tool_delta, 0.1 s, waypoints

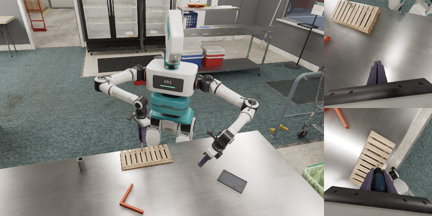R -100 897 1017, 0 100 0, -55 0 83, 30. L 254 956 864, -38 92 11, 66 18 73, 2. Base. Camera 1035, 2 55 83, 100 -3 0

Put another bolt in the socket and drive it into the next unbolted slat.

R500500502500500500470 L562470522507516485498 B500500500
